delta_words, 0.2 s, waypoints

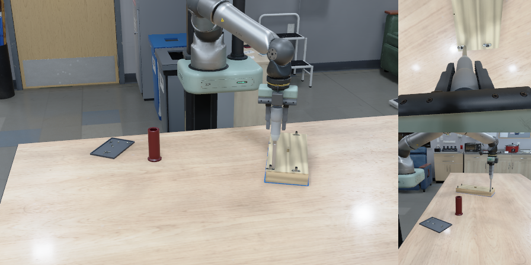R 229 584 1422, 0 100 -1, 98 0 -17, 35. Base. Camera 771, 0 39 92, 100 0 0

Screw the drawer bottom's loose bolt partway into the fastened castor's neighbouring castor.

R down 4 tipaway 1 tipleft 1 close 10 B500500500
